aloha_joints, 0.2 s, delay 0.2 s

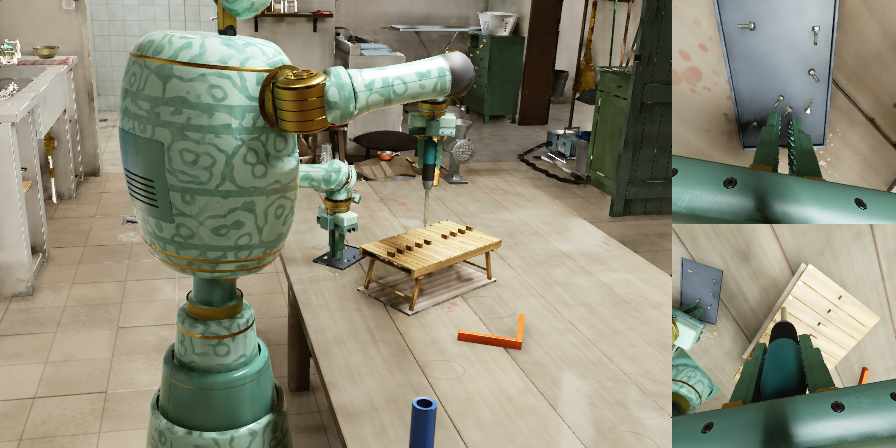R joints 105 25 -107 79 -108 95 -21, 543 -142 1044, 0 0 -100, 71 -71 0, 31. L joints 36 9 -59 84 69 -115 -87, 399 33 785, 0 0 -100, -2 -100 0, 10. Torso joints 381. Base. Camera -816 -1275 1507, 64 69 -34, 74 -67 2
[0.630, 0.152, -1.035, 1.465, 1.197, -2.000, -1.518, 0.09, 1.825, 0.431, -1.866, 1.378, -1.878, 1.654, -0.375, 0.28, 0.381, 0.000, 0.000, 0.000]

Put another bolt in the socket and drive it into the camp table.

[0.629, 0.152, -1.035, 1.466, 1.197, -2.000, -1.517, 0.09, 1.833, 0.430, -1.867, 1.374, -1.875, 1.662, -0.383, 0.00, 0.381, 0.000, 0.000, 0.000]
